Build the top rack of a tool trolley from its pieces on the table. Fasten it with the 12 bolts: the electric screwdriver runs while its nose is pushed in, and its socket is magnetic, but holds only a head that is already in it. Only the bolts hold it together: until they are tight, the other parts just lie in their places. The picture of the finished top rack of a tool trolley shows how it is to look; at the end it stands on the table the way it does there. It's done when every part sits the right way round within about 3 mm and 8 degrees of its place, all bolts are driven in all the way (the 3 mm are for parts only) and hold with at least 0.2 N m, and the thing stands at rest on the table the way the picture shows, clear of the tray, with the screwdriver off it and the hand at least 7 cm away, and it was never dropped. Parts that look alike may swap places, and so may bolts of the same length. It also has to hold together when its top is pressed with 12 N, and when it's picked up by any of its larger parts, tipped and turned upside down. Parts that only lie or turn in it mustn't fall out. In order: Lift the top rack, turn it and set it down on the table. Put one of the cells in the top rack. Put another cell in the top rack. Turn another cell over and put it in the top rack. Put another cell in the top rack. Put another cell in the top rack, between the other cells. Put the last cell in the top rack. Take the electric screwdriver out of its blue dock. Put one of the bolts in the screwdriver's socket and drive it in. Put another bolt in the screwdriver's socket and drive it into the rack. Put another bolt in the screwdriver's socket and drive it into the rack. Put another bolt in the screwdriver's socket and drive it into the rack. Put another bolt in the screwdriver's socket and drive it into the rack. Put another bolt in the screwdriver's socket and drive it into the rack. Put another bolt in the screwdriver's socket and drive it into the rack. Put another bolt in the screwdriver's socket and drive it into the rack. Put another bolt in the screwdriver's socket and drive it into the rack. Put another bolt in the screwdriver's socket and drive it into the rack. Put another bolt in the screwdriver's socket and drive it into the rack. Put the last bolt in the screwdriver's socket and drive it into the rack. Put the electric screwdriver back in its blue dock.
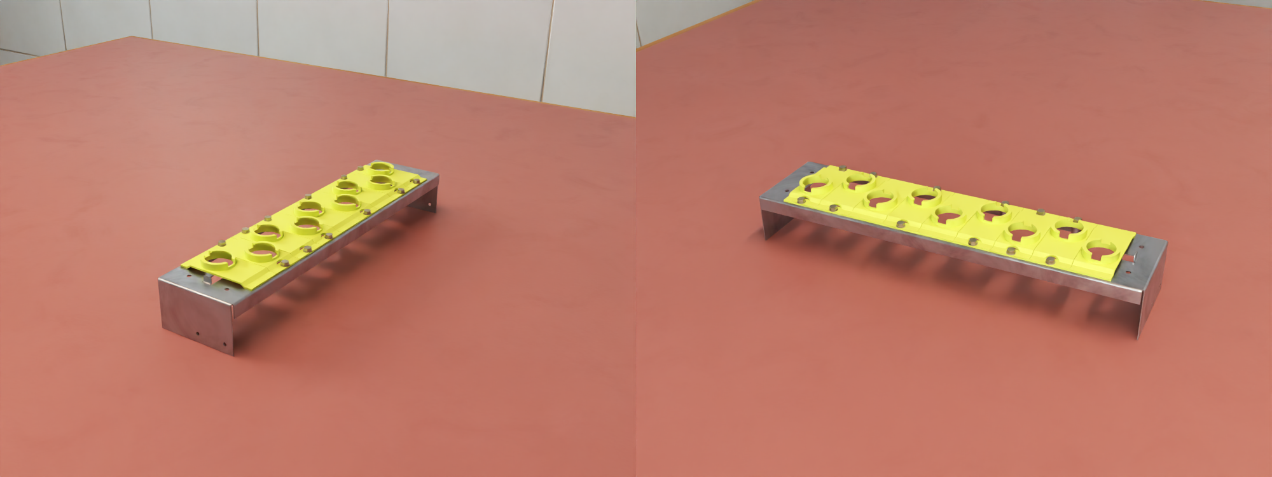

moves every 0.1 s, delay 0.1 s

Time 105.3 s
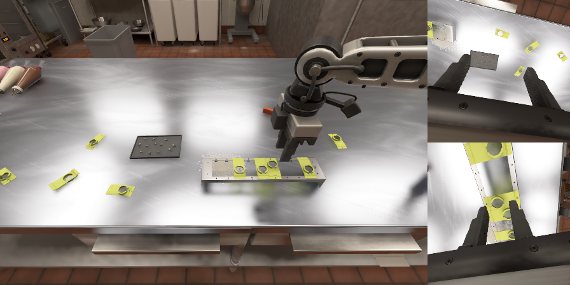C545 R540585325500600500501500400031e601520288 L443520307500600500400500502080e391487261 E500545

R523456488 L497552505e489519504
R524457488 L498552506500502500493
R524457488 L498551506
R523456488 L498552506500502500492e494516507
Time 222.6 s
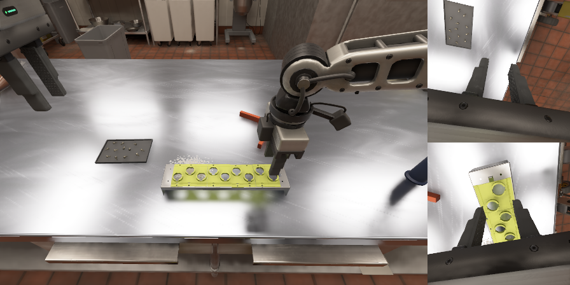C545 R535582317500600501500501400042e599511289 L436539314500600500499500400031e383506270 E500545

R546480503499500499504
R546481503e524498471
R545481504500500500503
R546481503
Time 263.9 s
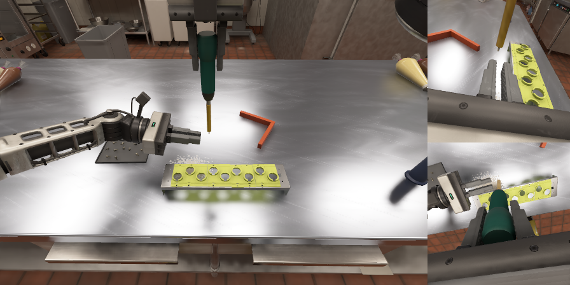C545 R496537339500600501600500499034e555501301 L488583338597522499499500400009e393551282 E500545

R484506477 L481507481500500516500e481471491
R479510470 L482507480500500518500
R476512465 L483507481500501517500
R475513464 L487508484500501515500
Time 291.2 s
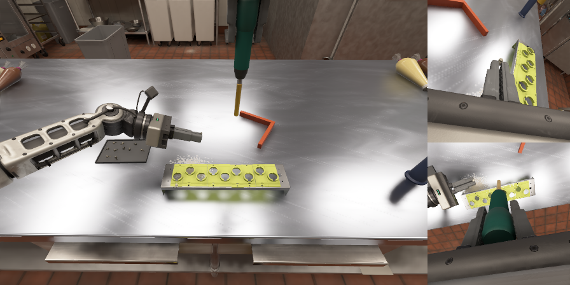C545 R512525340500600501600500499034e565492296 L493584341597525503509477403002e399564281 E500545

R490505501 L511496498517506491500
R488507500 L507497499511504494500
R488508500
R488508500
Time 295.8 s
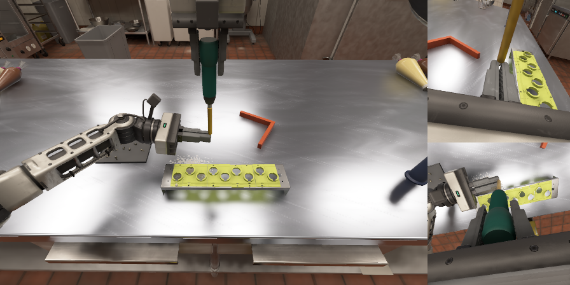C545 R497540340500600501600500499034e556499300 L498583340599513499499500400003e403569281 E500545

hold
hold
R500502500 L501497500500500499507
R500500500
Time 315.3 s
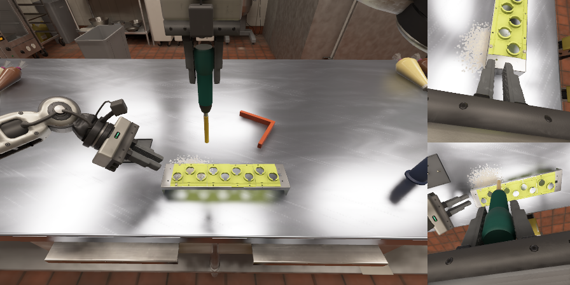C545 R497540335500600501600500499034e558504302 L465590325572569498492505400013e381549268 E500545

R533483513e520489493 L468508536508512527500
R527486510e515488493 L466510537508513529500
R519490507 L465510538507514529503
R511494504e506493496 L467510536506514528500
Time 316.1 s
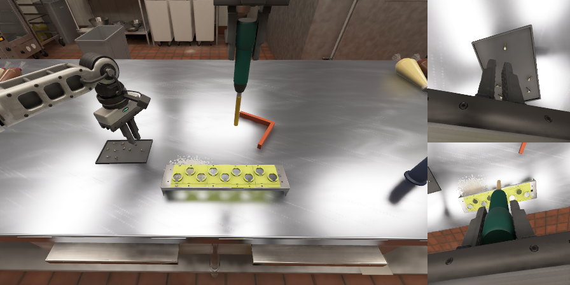C546 R512533340500600501600500499034e567498298 L437600354502600499451500413011e400542292 E500545

L496510505
L499507501
L500503500500500500500
hold
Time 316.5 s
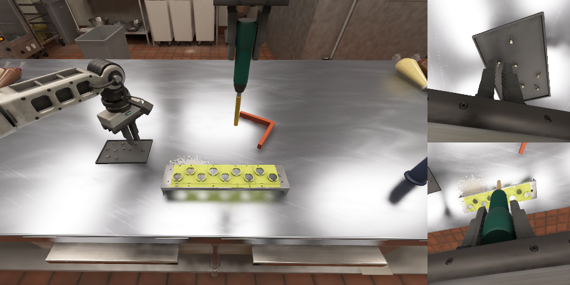C546 R512533340500600501600500499034e567498298 L436603356500600500450500413011e401542293 E500545

hold
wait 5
L500502500
L501503499
L501504499
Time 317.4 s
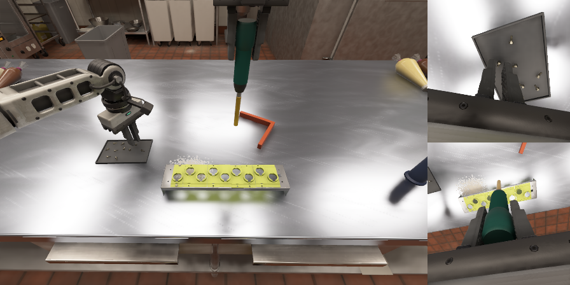C546 R512533340500600501600500499034e567498298 L436603356500600500450500413011e401543293 E500545

L500505499
L500505500
L500505500
L500504500
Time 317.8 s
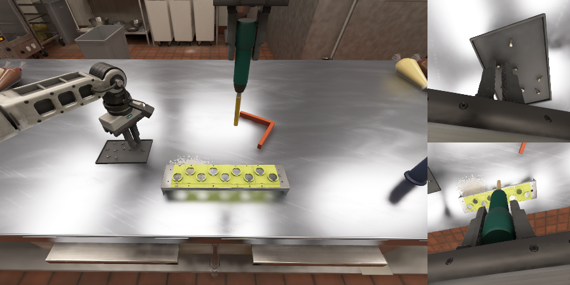C546 R512533340500600501600500499034e567498298 L436605355500600500450500413011e401543293 E500545

L500503500
hold
hold
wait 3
L500501500500500500497
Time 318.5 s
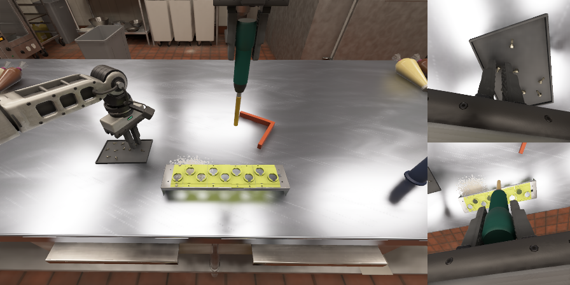C546 R512533340500600501600500499034e567498298 L437606355500600500450500413011e401544293 E500545

hold
L500501499500500500497
hold
hold
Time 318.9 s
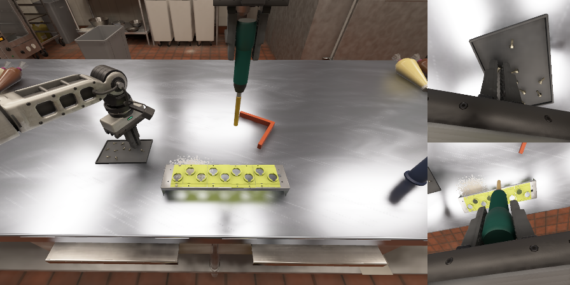C546 R512533340500600501600500499034e567498298 L437606355500600500450500413006e401544293 E500545

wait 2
L500499500
L500496500
L503494498
L507495495500501500500
L507499495
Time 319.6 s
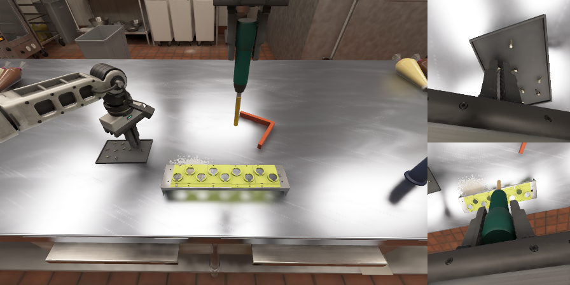C546 R512533340500600501600500499034e567498298 L438605354500600500450500413006e401543293 E500545

L505503497
L503505498
L501504499
L500502500
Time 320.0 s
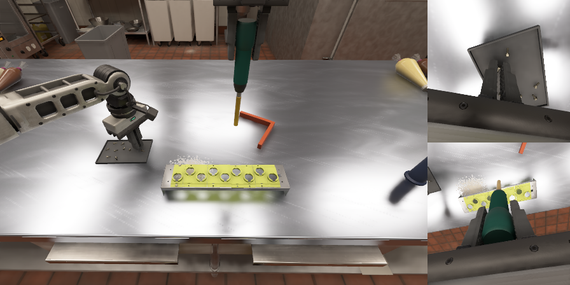C546 R512533340500600501600500499034e567498298 L439606353500600500449500414006e401544293 E500545

hold
hold
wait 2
L500500500500500500506
hold
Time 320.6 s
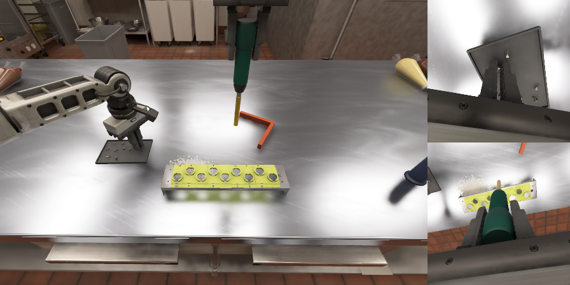C546 R512533340500600501600500499034e567498298 L439606353500600500449500414008e401544293 E500545

L500500500500500500497
L499499500
L498496501
L497494502
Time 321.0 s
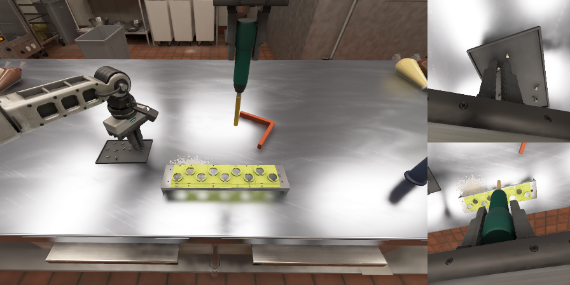C546 R512533340500600501600500499034e567498298 L439606353500600500449500414009e401544293 E500545

L496494502
L495495502
L495496503
L497498502
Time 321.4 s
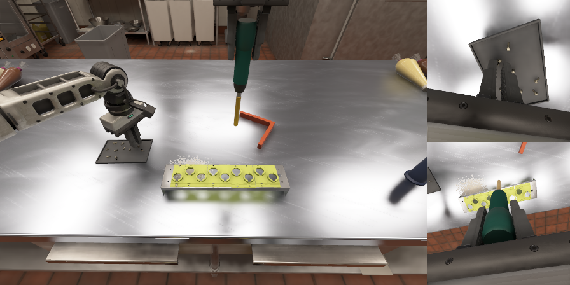C546 R512533340500600501600500499034e567498298 L437604354500600500449500414009e401543293 E500545

hold
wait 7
L500501500
L500503500
L500504500
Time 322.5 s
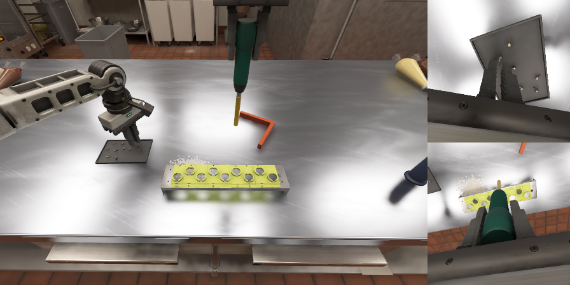C546 R512533340500600501600500499034e567498298 L437604355500600500449500414009e401543293 E500545

L499505500
L500505500
L500504500
L500503500
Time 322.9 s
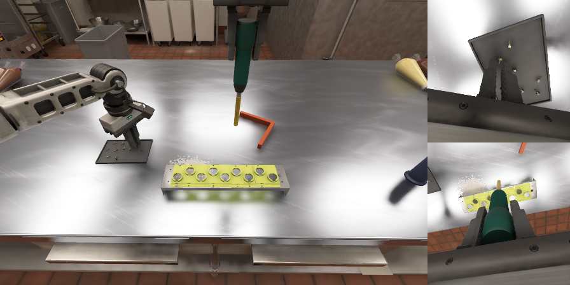C546 R512533340500600501600500499034e567498298 L437606355500600500449500414009e401544293 E500545

L500503500
hold
hold
hold
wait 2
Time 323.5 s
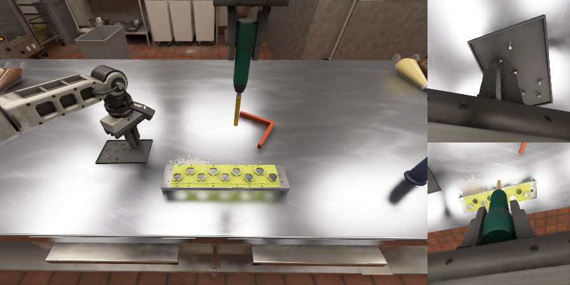C546 R512533340500600501600500499034e567498298 L437606355500600500449500414008e401544293 E500545

hold
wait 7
L500501500500500500497
hold
L500501499500500500497
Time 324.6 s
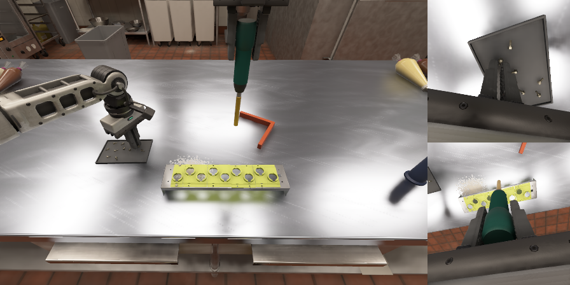C546 R512533340500600501600500499034e567498298 L437606355500600500449500414002e401544293 E500545

hold
hold
L499501500500500500507
L499500500
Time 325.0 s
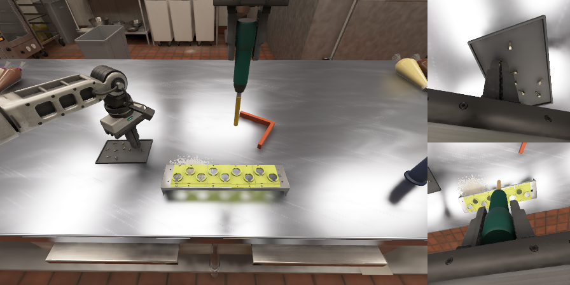C546 R512533340500600501600500499034e567498298 L437606355500600500449500414002e401544293 E500545

L499496500
L501492499500500499500
L509486498499498495500
L518483497498496489500
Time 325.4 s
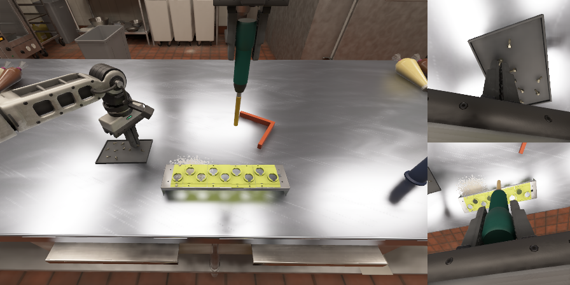C546 R512533340500600501600500499034e567498298 L437604354502600500450501414002e400543292 E500545

R500497500 L529483494498494481500
R500495500 L539484490497491474500
R500491499 L548486489495489468500
R500488499 L554487488494489464500
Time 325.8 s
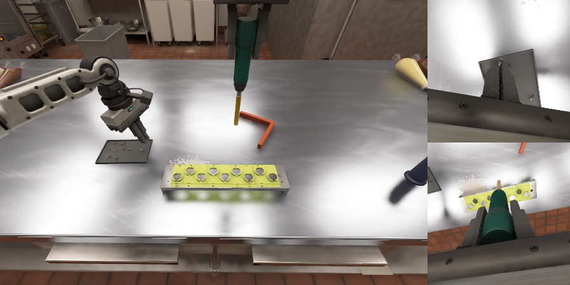C546 R512532340500600501600500499034e567497298 L449597352527596498459509409002e398545290 E500545

R499487500 L555486488493489463500
R498488500e494490495 L555484488491489463500
R496491500 L554484488490491463500
R494495500e493493497 L550483488489493463500
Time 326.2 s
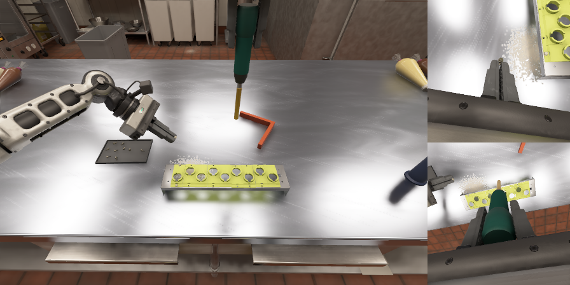C546 R512527340500600501600500499034e564494296 L476590346578562497485513402002e398559284 E500545

R491501500 L544485490490494467500
R489506500 L537488492491495473500
R487508500 L526491494494497480500
R487508500 L516494496496498488500e507513495
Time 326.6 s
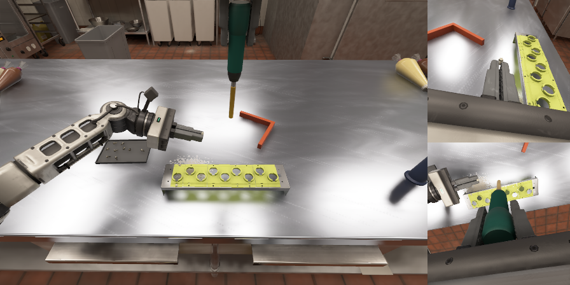C546 R508528340500600501600500499034e562493296 L493584342597524498497503400002e403570281 E500545

R488508500 L508497498498499494500
R488508501 L502499499
R487508501
R487508500
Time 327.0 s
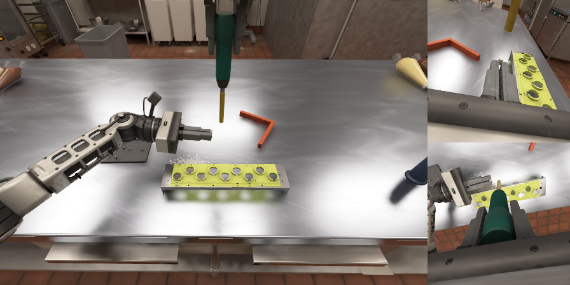C545 R503531341500600501600500499034e557495298 L498582341599512499499500400002e406573279 E500545

R489507500
R491506500
R493504500
R496502499
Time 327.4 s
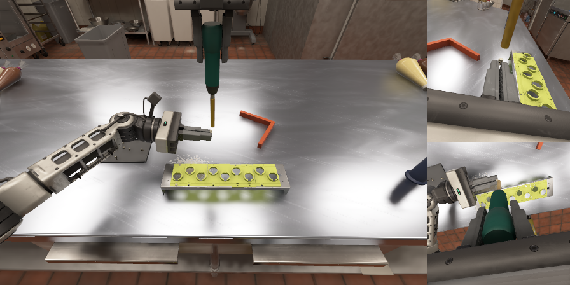C545 R498535341500600501600500499034e554496299 L498582341599512499499500400002e406573279 E500545

hold
hold
R500499500
hold
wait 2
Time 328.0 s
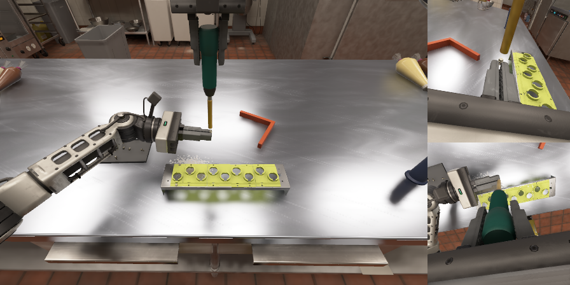C545 R497535341500600501600500499034e554496299 L498582341599512499499500400002e406573279 E500545

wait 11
R500501500
R501503500
R501504501
R500503501
R500503500
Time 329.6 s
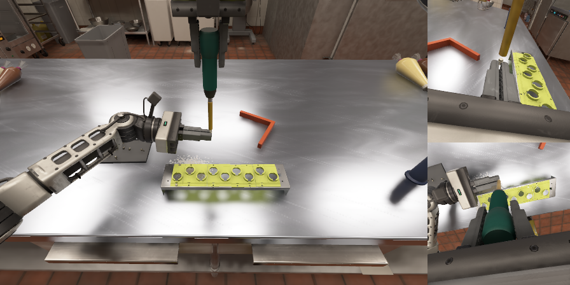C545 R497537341500600501600500499034e555497299 L498582341599512499499500400002e406573279 E500545

R500503499
R501503500
R500504500
R500504500
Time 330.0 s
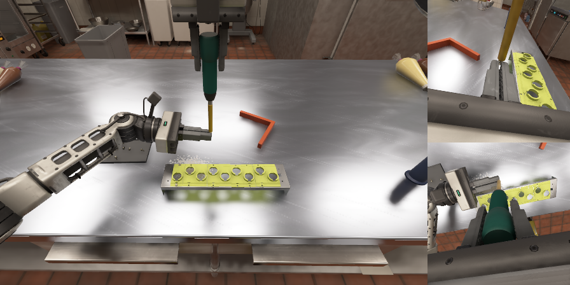C545 R498538341500600501600500499034e555497299 L498582341599512499499500400002e406573279 E500545

R500505500
R500505500
R500504500
hold
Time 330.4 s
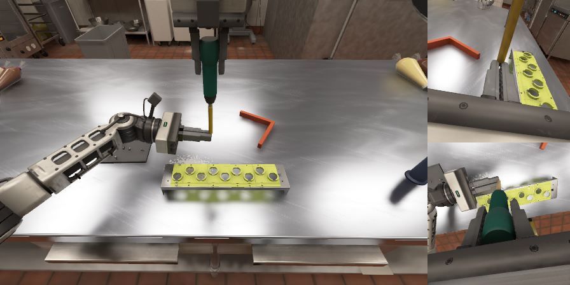C545 R498540341500600501600500499034e556498300 L498583341599513499499500400002e406573279 E500545

hold
hold
hold
R500500500
R500498500
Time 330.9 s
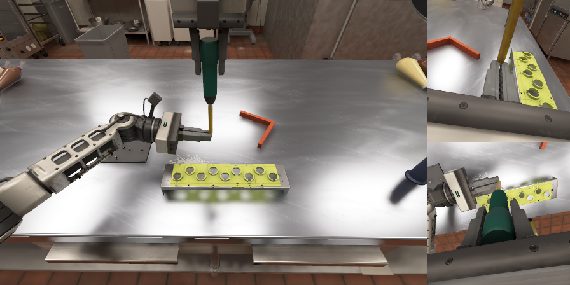C545 R498540341500600501600500499034e556498300 L498582341599513499499500400002e406573279 E500545

R500498500
hold
hold
hold
Re501517507
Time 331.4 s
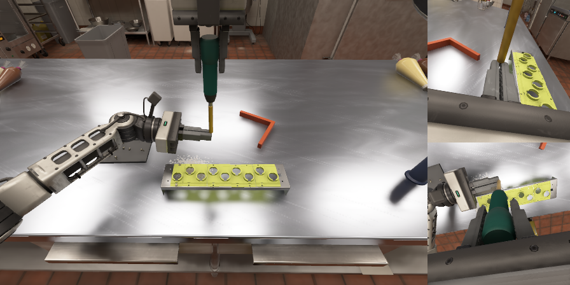C545 R498539341500600501600500499034e555498300 L498582341599513499499500400002e406573279 E500545

hold
hold
hold
hold
hold
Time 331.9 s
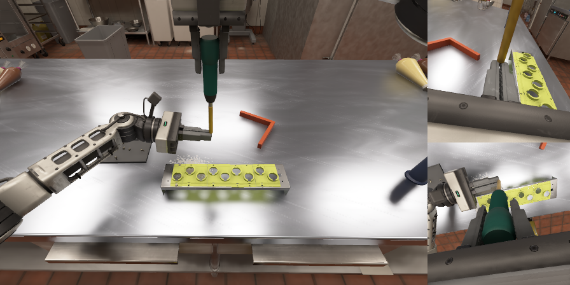C545 R498539341500600501600500499034e556502301 L498582341599513499499500400002e406573279 E500545

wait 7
L500499500500500500514
L500499500500500500508
hold
hold
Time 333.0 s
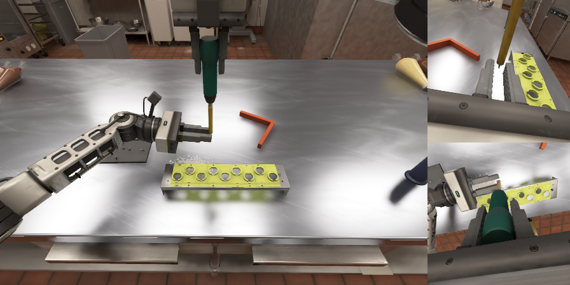C545 R498540341500600501600500499034e556502301 L498582341599513499499500400011e406573280 E500545

L500501500500500500497
hold
hold
R500497500 L499501499
R500495500 L497501499
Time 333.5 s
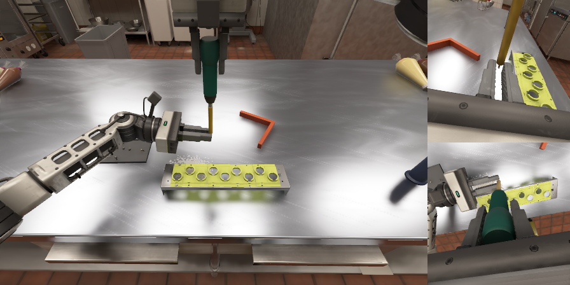C545 R498540341500600501600500499034e556502301 L498582341599512499499500400010e406573280 E500545

R500493500 L492501498500500501500
R500492499 L487502495500500503500
R496496496 L484502489500500506504
R492501491 L483503482500500509500
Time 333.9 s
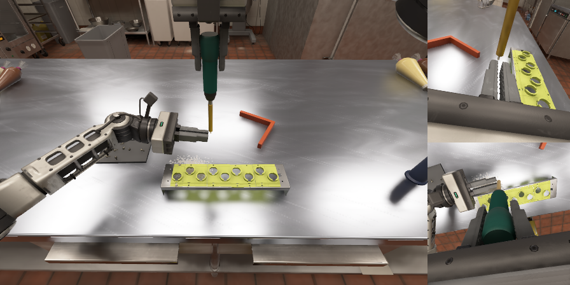C545 R498538341500600501600500499034e555501301 L495582340599514499499500400005e404572278 E500545

R486509484 L486505474500500512500
R481515479 L489506468500500515500
R479519477 L490506466500500517500
R480521478 L491507466500500518500
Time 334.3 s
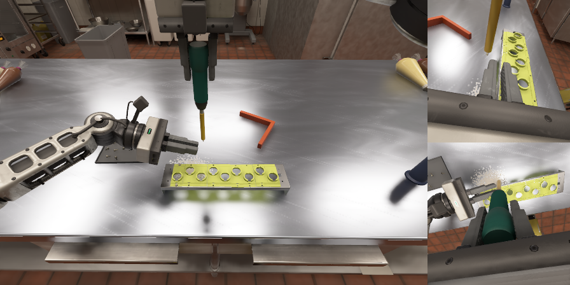C545 R490542333500600501600500499034e553503302 L488585327594535500500500400008e389563271 E500545

R485518483 L493508470500501516500
R491514490 L496508475500501512500
R496509496 L500510483500500509500
R499504499 L503510490500500506500
